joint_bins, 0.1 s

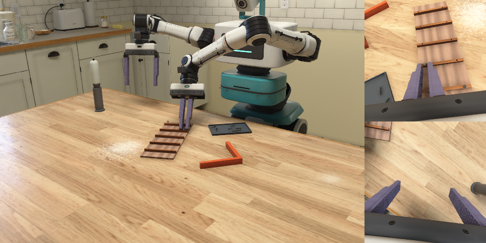R joints 136 73 -121 116 -76 84 13, 424 -328 889, 21 11 -97, 46 -89 0, 117. L joints 110 -9 -118 89 -101 82 125, 511 -15 785, 54 30 -79, 46 -89 -2, 12. Torso joints 203. Base. Camera 1455 799 1275, -71 -62 -35, -65 76 -3

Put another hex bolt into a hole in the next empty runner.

128 128 128 128 128 128 128 234 128 128 128 128 128 128 128 25 128 128 128 128
